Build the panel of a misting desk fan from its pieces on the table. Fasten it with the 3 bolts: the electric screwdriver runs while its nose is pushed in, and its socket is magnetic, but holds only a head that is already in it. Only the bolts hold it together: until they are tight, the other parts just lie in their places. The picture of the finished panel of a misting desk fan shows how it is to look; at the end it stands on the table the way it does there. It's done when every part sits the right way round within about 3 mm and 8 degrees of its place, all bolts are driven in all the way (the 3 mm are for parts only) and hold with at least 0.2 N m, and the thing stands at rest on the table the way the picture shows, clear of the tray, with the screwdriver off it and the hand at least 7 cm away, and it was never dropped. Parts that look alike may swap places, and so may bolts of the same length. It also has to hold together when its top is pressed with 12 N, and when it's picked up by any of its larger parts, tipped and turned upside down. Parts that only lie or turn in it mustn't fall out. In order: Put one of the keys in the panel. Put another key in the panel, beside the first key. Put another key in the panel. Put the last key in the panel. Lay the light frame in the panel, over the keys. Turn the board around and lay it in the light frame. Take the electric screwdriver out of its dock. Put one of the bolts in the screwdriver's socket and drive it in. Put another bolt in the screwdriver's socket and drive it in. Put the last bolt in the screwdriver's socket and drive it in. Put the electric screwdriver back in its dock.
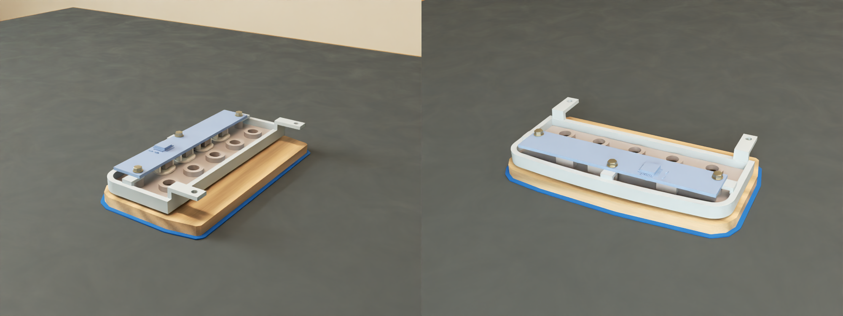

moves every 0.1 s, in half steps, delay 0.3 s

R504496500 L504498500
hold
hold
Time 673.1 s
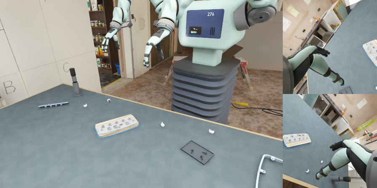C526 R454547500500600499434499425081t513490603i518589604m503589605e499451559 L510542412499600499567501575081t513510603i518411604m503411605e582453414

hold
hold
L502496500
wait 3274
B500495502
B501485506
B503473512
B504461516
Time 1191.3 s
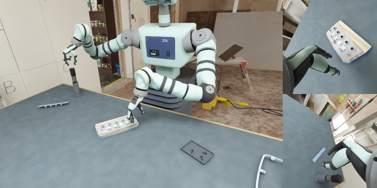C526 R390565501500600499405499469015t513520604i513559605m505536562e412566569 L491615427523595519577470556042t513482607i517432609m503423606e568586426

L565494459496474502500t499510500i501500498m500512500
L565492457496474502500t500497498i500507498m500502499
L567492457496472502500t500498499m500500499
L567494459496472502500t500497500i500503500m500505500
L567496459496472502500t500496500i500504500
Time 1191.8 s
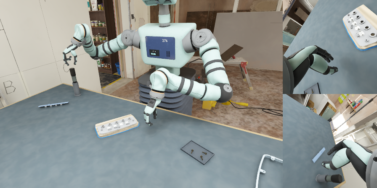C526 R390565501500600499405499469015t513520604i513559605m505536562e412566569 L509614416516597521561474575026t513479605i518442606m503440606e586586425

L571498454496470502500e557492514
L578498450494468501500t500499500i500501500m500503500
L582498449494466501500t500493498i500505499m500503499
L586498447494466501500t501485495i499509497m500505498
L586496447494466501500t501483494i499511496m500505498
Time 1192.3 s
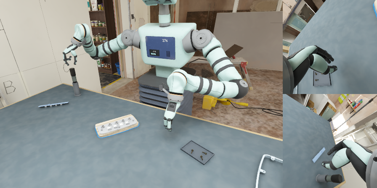C526 R390565501500600499405499469015t513520604i513559605m505536562e412566569 L527613403507598521538478590017t513475605i518447605m503444605e603583427

L584496447494466499500t500505502i500496501m500500501e544486519
L582498449492464499500m500499501
L582498449492464499500
L582498449494466497500
L582500451494466497500
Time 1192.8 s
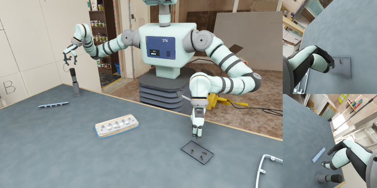C526 R390565501500600499405499469015t513520604i513559605m505536562e412567569 L550613388500599516507484598004t513466603i517452604m503448605e619577432

L580502450492464497500
L580504446492464497500
L580506446492466497500
L580508448492466497500
L580510448494464497500
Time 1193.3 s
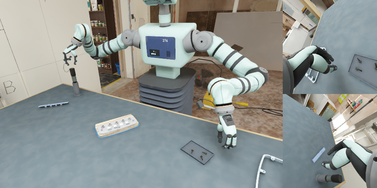C526 R390565501500600499405499469015t513520604i513559605m505536562e412567569 L573614373496599510473490596014t513474605i518447605m503447605e628573435

L580514448494466495500
L580514446492466495500
L578514448494466495500
L576514452495466493500
L565516459495472493500
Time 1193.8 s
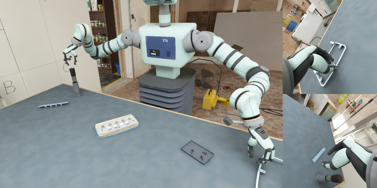C526 R391565501500600499405499469015t513520604i513559605m505536562e412567569 L595617357496600503443495582014t513474605i518447605m503447605e628572435

L548520467496480496500
L528520481496488498500
L513514493496494498500
L504508500
hold
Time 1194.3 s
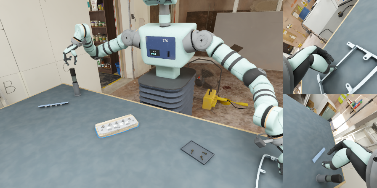C526 R391565501500600499405499469015t513520604i513559605m505536562e412566569 L613623346500600500424500565014t513474605i518447605m503447605e622572431

L498498502500500500500
hold
hold
hold
hold
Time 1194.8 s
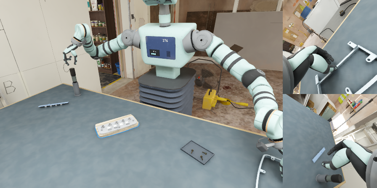C526 R391565501500600499405499469015t513520604i513559605m505536562e412566569 L613625345500600499423501563014t513474605i518447605m503447605e621573430

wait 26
L500502502
L498508500
L498514498
L498518498
L496520498500498502500
L496518498
L498512500
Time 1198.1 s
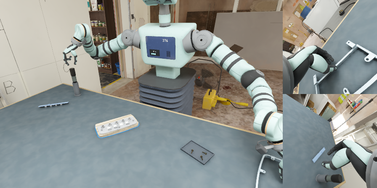C526 R391565501500600499405499469015t513520604i513559605m505536562e412566569 L613627344500600499423501563014t513474605i518447605m503447605e620574430

L498506500500500500500
hold
L500498502
hold
hold
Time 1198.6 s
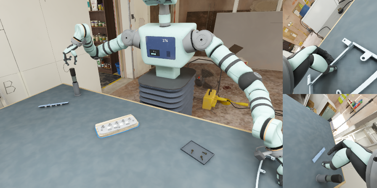C526 R391565501500600499405499469015t513520604i513559605m505536562e412566569 L612632344500600499422500563014t513474605i518447605m503447605e617576429

Lt500501499
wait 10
Li500501500
Li500502500m500501500
Lt500497500i500505500m500504500
hold
Li500505500m500504500
Lt500497500i500505500m500504500
Li500505500m500504500
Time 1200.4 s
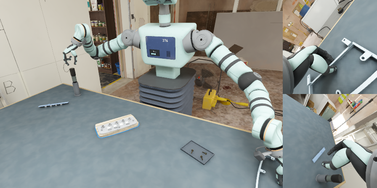C526 R391565501500600499405499469015t513520604i513559605m505536562e412566569 L612632344500600499422500563013t513474604i518449605m503449605e617576429

Lt500497500i500506499m500505500
Lt500497500m500505500
Lt500498500i500503499m500500499
Lt500494498i499504498m500500499
Lt501491497i499505498
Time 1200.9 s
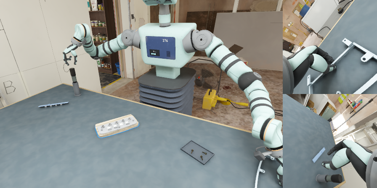C526 R391565501500600499405499469015t513520604i513559605m505536562e412566569 L612632344500600499422500563003t513471604i518455606m503455605e617576429

Lt501491497i499506498m500503499
hold
Li500507498
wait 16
L502496502
L502490500
L500482500
L496474504500502500500
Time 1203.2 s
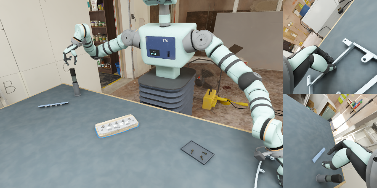C526 R390565501500600499405499469015t513520604i513559605m505536562e412566569 L612632344500600499422500563001t513470604i518457606m503456605e617576429

L489468509500508500500
L480468516500514500500t501491497
L470472521500520500500
L461478526500526500500
L457480527500530500500
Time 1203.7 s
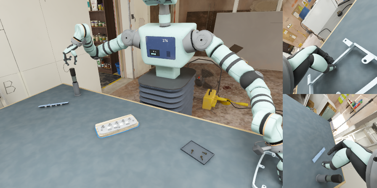C526 R391565501500600499405499469015t513520604i513559605m505536562e412566569 L610626344500600499425501566001t513470604i518457606m503456605e619574429

L457482529500530500500
L458484532500530500500
L458484534500532500500e525486513
L458482534500532500500
L456482531500530502500
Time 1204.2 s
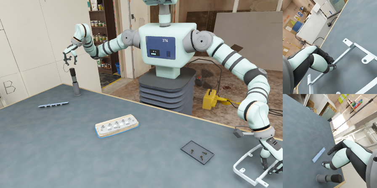C526 R391565501500600499405499469015t513520604i513559605m505536562e412566569 L599621352500600498444502583001t513470604i518457606m503456605e626574434

L457484529500530502500
L457484529498532500500
L457484529498532500500
L457484529500530500500
L459486530500530500500
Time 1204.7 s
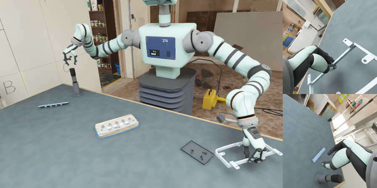C526 R390565501500600499405499469015t513520604i513559605m505536562e412566569 L587618360500600497471503596001t513470604i518457606m503456605e631571437

L459484530500530502500
L457484529500530502500
L457484529500530500500
L457484529500532500500
L456484531500532502500
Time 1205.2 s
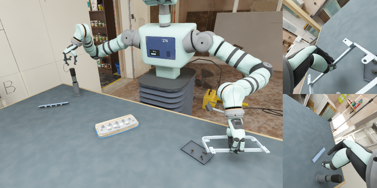C526 R390565501500600499405499469015t513520604i513559605m505536562e412566569 L575614368499600496500504600001t513470604i518457606m503456605e634568439

L456486531500530502500
L456490531500530502500
L457492529500530502500
L459494530498530502500
L461498530498532502500
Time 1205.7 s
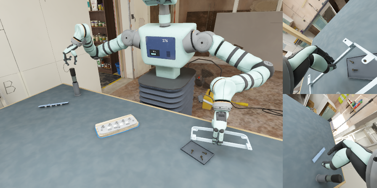C526 R390565501500600499405499469015t513520604i513559605m505536562e412566569 L562611376498600496530505595001t513470604i518457606m503456605e634567438

L458500532500532502500
L459500530500530500500
L459496530500530502500
L457496529500530502500
L457496529500530502500
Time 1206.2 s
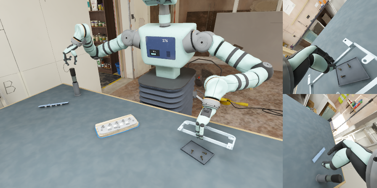C526 R390565501500600499405499469015t513520604i513559605m505536562e412566569 L550611384496600495556506582001t513470604i518457606m503456605e633568437

L459496530500530502500
L459498530500530502500
L457498529500532502500
L455498529500532502500
L457496527500530502500
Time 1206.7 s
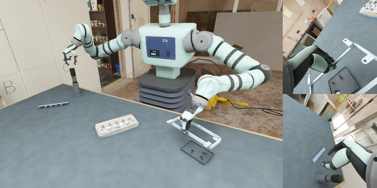C526 R390565501500600499405499469015t513520604i513559605m505536562e412566569 L538611392494600496578507563001t513470604i518457606m503456605e629569434

L459494528500530502500
L459494530500530502500
L459496530500530502500
L457496529500530502500
L459498528500530502500
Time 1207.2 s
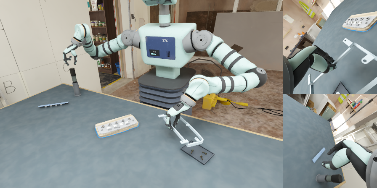C526 R390565501500600499405499469015t513520604i513559605m505536562e412566569 L525611400492600498593508537001t513470604i518457606m503456605e622571429

L459498530502532502500
L457498529502532500500
L457498529500530502500
L457500529500530502500
L459500528500530502500e451516491
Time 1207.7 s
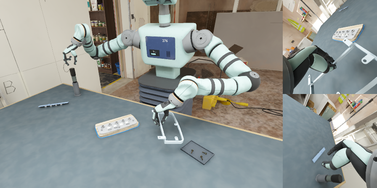C526 R390565501500600499405499469015t513520604i513559605m505536562e412566569 L513611408491600501599509508001t513470604i518457606m503456605e613573425

L459498528500530502500
L459498528500530502500
L459500528500530502500
L459500530500530502500
L459500530500530500500
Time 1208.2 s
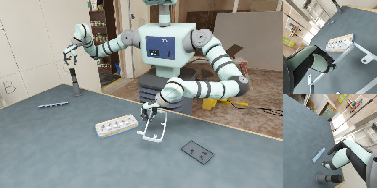C526 R390565501500600499405499469015t513520604i513559605m505536562e412566569 L501612416490599503597510479001t513470604i518457606m503456605e600577421

L459500528502530502500
L457500529502530502500
L457500529500530502500
L457500529500530502500
L457500527500530502500
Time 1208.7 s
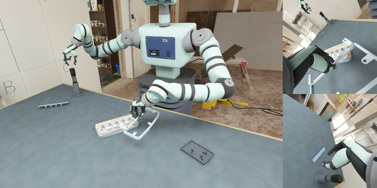C526 R390565501500600499405499469015t513520604i513559605m505536562e412566569 L488613424490599507586512451001t513470604i518457606m503456605e585578419

L459500528500530500500
L459500528500530500500
L459500528500530502500
L459502528502530502500
L461502528500528502500
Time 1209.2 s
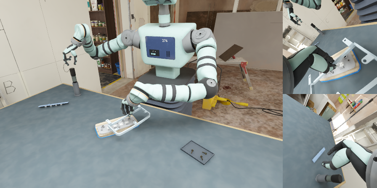C526 R390565501500600499405499469015t513520604i513559605m505536562e412566569 L476614432493599511568513428001t513470604i518457606m503456605e567577420

L465506526500526502500
L472512519500520500500
L482514514500512500500
L493512509500506502500
L500506504t501490497
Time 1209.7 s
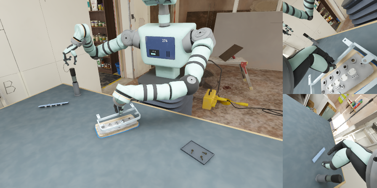C526 R390565501500600499405499469015t513520604i513559605m505536562e412566569 L464616439495599514546515412001t513470604i518457606m503456605e548575425

L502500500
L502498500498500500500
Lt501491497
hold
hold
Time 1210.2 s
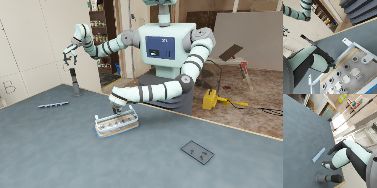C526 R390565501500600499405499469015t513520604i513559605m505536562e412566569 L462619441495599514542515411001t513470604i518457606m503455605e543575428

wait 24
Lt502490497
hold
hold
hold
hold
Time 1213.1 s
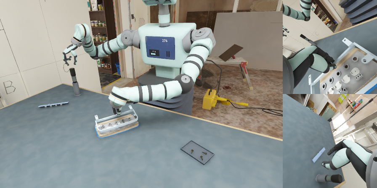C526 R390565501500600499405499469015t513520604i513559605m505536562e412566569 L462619441496599513542514410001t513470604i518457606m503456605e543575428

Lt501491497
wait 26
Lt500490496
hold
Lt500491497
hold
hold
Lt501490497
L504500502500500502500
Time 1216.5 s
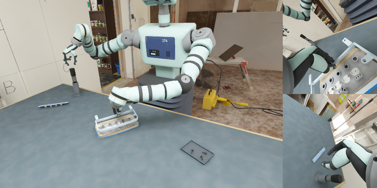C526 R390565501500600499405499469015t513520604i513559605m505536562e412566569 L462619441496599513542514410001t513470604i518457606m503455605e543575428

L504502502498498504500
L504508502495496506500
L504514504493496505500
L502516502
L502516502498498502500
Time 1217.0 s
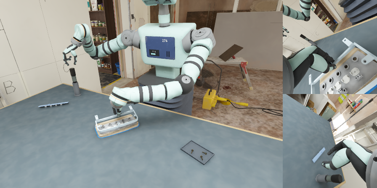C526 R390565501500600499405499469015t513520604i513559605m505536562e412566569 L462620441494599513543514411001t513470604i518457606m503455605e544575428

L504512502
L504508500
L502504500
L502500500
hold
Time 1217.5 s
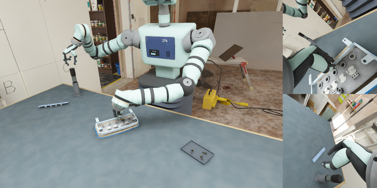C526 R390565501500600499405499469015t513520604i513559605m505536562e412566569 L462624441491599509544512411001t513470604i518457606m503455605e546579429

hold
hold
hold
Lt502490497
hold
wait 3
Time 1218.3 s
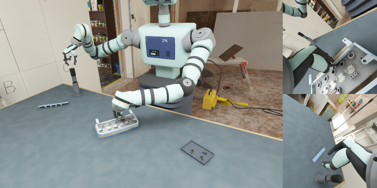C526 R390565501500600499405499469015t513520604i513559605m505536562e412566569 L462626441491599509544512411001t513470604i518457606m503455605e545579430

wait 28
Lt501491497
hold
hold
hold
hold
hold
hold
hold
hold
hold
hold
hold
hold
hold
Lt501492497i499505498m501502499
L502496504502498502500t500494498m501501499
Li499504498
L502498504500498502500t500495499i499503499m500501500
L501498506
L499496506t501496499i500503499
L499496506
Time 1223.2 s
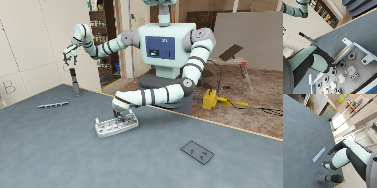C526 R390565501500600499405499469015t513520604i513559605m505536562e412566569 L462625442490599510545513412002t513470604i518457606m504455605e546579430

L501498506
L501498506498500500500
L501500506496500498500
L501500506494500497500
L500500504492500497500
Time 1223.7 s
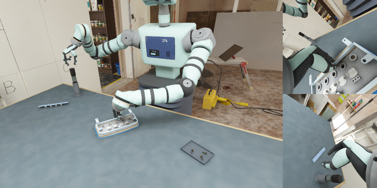C526 R390565501500600499405499469015t513520604i513559605m505536562e412566569 L461626443490599510546513412002t513471604i518457606m504455605e546580430

L502500504492500497500t501495499
L502500504494500497500i500501500
L502500502494500497500
Li500502499
L502498502
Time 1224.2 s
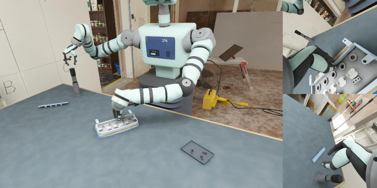C526 R390565501500600499405499469015t513520604i513559605m505536562e412566569 L461627443493600504546506411003t513472605i518457605m504456605e545579430

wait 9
Li500501500
hold
hold
hold
hold
